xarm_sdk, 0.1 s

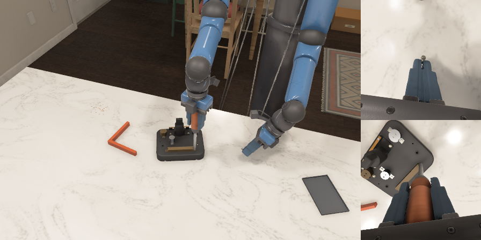R 515 95 930, 0 0 -100, -26 97 0, 32. L 392 243 814, 47 -34 -82, -84 -45 -29, 2. Base. Camera 1082 658 1674, -49 -55 -68, -75 66 0
right.set_servo_cartesian([515.4, 94.8, 930.4, -179.8, 0.0, -165.2])
right.set_gripper_position(286)
left.set_servo_cartesian([392.2, 242.5, 814.1, -160.1, -29.9, -72.1])
left.set_gripper_position(15)
base.move(0.0, 0.0, 0.0)

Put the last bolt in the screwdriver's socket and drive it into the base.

right.set_servo_cartesian([515.5, 94.8, 926.1, -180.1, 0.2, -165.2])
right.set_gripper_position(0)
left.set_servo_cartesian([414.6, 197.5, 818.6, -152.0, -35.5, -79.5])
left.set_gripper_position(0)
base.move(-0.2, 0.0, 0.0)
